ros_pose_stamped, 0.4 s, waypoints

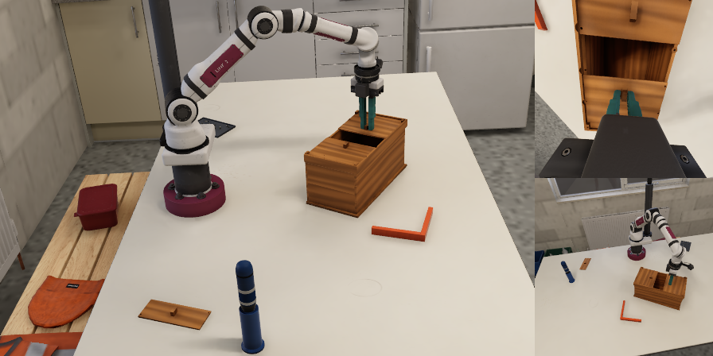R 487 113 159, 0 0 -100, -86 51 0, 12. Camera 363 -1603 975, -8 87 -49, 100 5 -8
pose: {position: {x: 0.4873, y: 0.1125, z: 0.1594}, orientation: {x: -0.495, y: 0.869, z: -0.003, w: 0.000}}
gripper: {position: 0.0121}

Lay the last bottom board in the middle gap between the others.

pose: {position: {x: 0.4871, y: 0.1113, z: 0.1622}, orientation: {x: -0.495, y: 0.869, z: -0.002, w: -0.002}}
